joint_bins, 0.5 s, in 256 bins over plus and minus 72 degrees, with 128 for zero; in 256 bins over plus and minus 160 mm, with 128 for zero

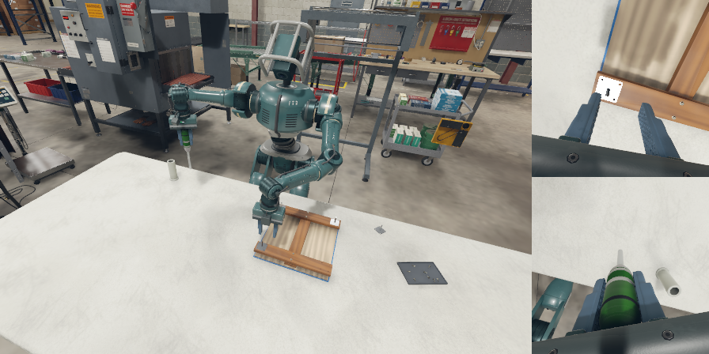R joints 100 71 -83 110 99 -105 11, 400 -340 1058, 0 0 -100, 50 -87 0, 31. L joints 72 13 -69 52 66 -91 -141, 601 127 869, 1 0 -100, -7 100 0, 45. Torso joints 390. Base. Camera 1262 330 1595, -78 -26 -56, -34 94 4

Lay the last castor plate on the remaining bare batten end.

128 128 128 128 128 128 128 0 116 165 134 175 132 123 183 131 127 128 128 128
